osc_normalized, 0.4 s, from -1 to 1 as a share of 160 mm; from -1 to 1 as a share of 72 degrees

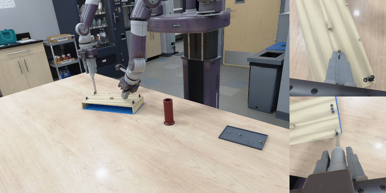R 479 -287 177, 0 1 -100, 43 -90 -1, 35. L 443 -52 69, 0 -59 -81, -100 1 0, 2. Base. Camera 1031 804 487, -59 -70 -39, -73 67 -10

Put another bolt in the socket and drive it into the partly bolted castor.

[-0.005, -0.002, -0.020, 0.000, 0.000, 0.000, 1.00, 0.000, 0.000, 0.000, 0.000, 0.000, 0.000, 0.99, 0.000, 0.000, 0.000]
